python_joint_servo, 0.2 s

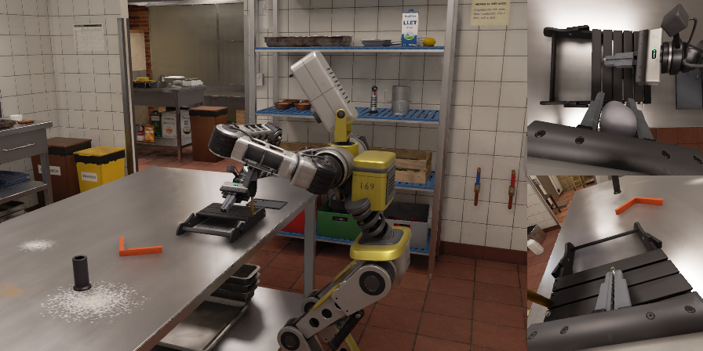R joints 69 35 -82 93 -61 38 -54, 469 41 55, 4 88 -46, 100 -5 0, 2. L joints 113 26 -92 126 -94 85 -89, 369 33 163, 43 -6 -90, -16 -99 -1, 34. Torso joints 268. Base. Camera -442 1716 653, 40 -89 -24, -91 -41 -1
right.servo_j([1.209, 0.604, -1.431, 1.621, -1.063, 0.655, -0.950])
right.gripper.move(0.002)
left.servo_j([1.974, 0.451, -1.603, 2.193, -1.638, 1.484, -1.551])
left.gripper.move(0.034)
torso.move(0.268)
base.move(0.000, 0.000, 0.000)

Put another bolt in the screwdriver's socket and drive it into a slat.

right.servo_j([1.210, 0.602, -1.436, 1.617, -1.068, 0.656, -0.947])
right.gripper.move(0.000)
left.servo_j([1.987, 0.468, -1.578, 2.174, -1.605, 1.491, -1.584])
left.gripper.move(0.024)
